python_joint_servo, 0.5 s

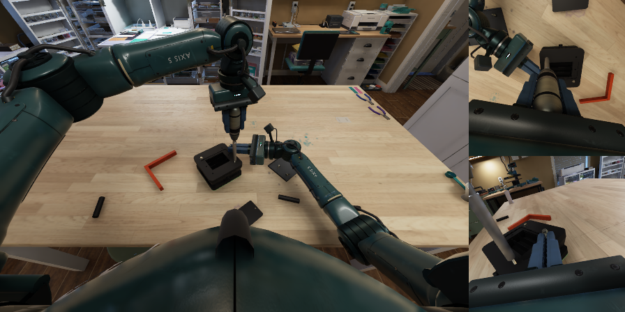R joints 31 14 -29 70 -74 59 -84, 539 10 843, 18 98 -12, 98 -18 0, 3. L joints 95 12 -85 79 -86 97 -92, 486 1 986, 0 -1 -100, -34 94 -1, 33. Torso joints 353. Base. Head 0 48. Camera 108 0 1279, 67 0 -74, 0 -100 0
right.servo_j([0.532, 0.239, -0.506, 1.216, -1.289, 1.035, -1.461])
right.gripper.move(0.003)
left.servo_j([1.657, 0.202, -1.481, 1.383, -1.504, 1.687, -1.606])
left.gripper.move(0.033)
torso.move(0.353)
base.move(0.000, 0.000, 0.000)
head.move(0.002, 0.839)

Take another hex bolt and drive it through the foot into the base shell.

right.servo_j([0.531, 0.228, -0.509, 1.185, -1.285, 1.037, -1.489])
right.gripper.move(0.006)
left.servo_j([1.653, 0.201, -1.484, 1.379, -1.505, 1.685, -1.609])
left.gripper.move(0.000)
